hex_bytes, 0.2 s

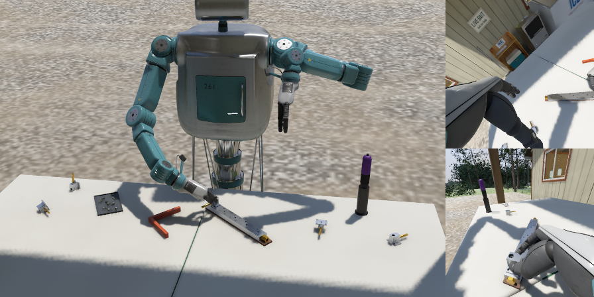R -60 1029 1707, 53 72 44, 65 -1 -76, 6, tips 16 33 124, 16 62 125, 7 45 63. L 195 712 1684, 0 100 1, 18 -1 98, 96, tips 15 12 123, 21 -106 124, 4 -106 125. Base. Camera 1841, -1 43 90, 100 2 0

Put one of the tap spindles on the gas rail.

800800800800800800EAA7F37618297EB89D82B800800800800800800800800800000800800800800800800800800800800800800
